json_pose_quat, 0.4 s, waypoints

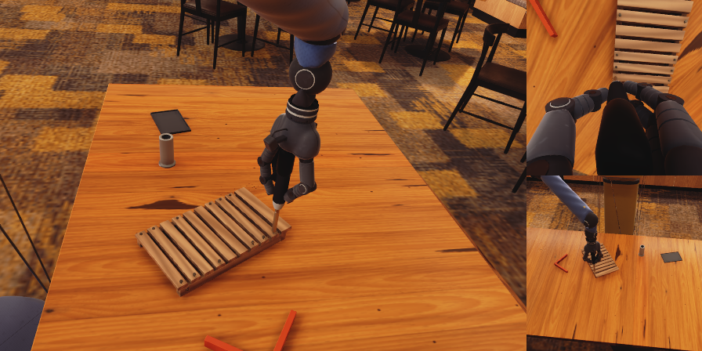R 815 -131 162, -5 0 -100, -51 86 3, 15, tips 0 -19 174, 15 23 178, -15 15 176. Base. Camera 592 -812 708, 20 79 -58, 98 -18 10
{"arm": {"position": [0.815, -0.131, 0.162], "rotation": [0.026, 0.264, -0.964, -0.006], "gripper": 0.015, "thumb": [0.000, -0.019, 0.174], "index": [0.015, 0.023, 0.178], "middle": [-0.015, 0.015, 0.176]}, "base": [0.000, 0.000, 0.000]}

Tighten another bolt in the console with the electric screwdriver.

{"arm": {"position": [0.815, -0.131, 0.161], "rotation": [0.026, 0.264, -0.964, -0.005], "gripper": 0.000, "thumb": [0.000, -0.001, 0.167], "index": [0.015, 0.003, 0.171], "middle": [-0.015, 0.006, 0.173]}}
